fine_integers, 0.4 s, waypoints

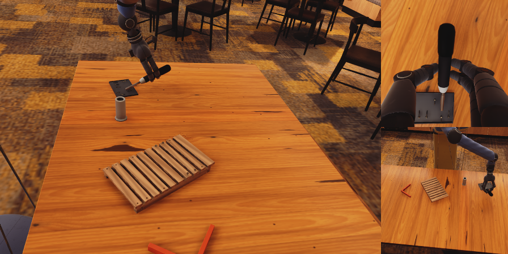R 812 185 73, 39 -8 -92, -9 -100 5, 23, tips 0 -23 176, 15 22 178, -15 22 177. Base. Camera 275 -962 708, 46 67 -58, 86 -50 10
81240,18472,7278,30127,-1166,6237,2287,0,-2335,17650,1517,2198,17805,-1517,2206,17717,0,0,0

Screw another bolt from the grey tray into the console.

80786,18524,7428,30121,-1167,6252,830,0,-196,16821,1517,295,17094,-1517,599,17113,1,0,1
